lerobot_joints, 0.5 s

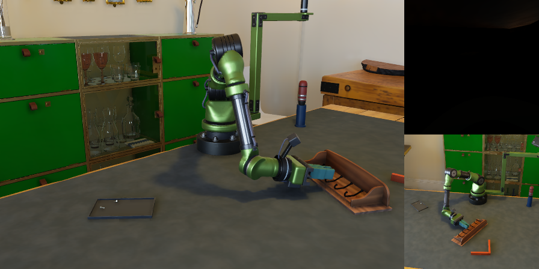R joints 43 56 12 107 52 86 -6, 435 -27 42, 49 85 -18, -87 50 0, 6. Camera 920 -933 443, -71 65 -29, 68 74 0
{"j1.pos": 43.4, "j2.pos": 56.4, "j3.pos": 12.2, "j4.pos": 107.0, "j5.pos": 52.1, "j6.pos": 86.2, "j7.pos": -5.6, "grip.pos": 7}

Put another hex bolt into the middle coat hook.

{"j1.pos": 43.0, "j2.pos": 56.4, "j3.pos": 12.1, "j4.pos": 107.2, "j5.pos": 52.6, "j6.pos": 85.5, "j7.pos": -5.9, "grip.pos": 6}
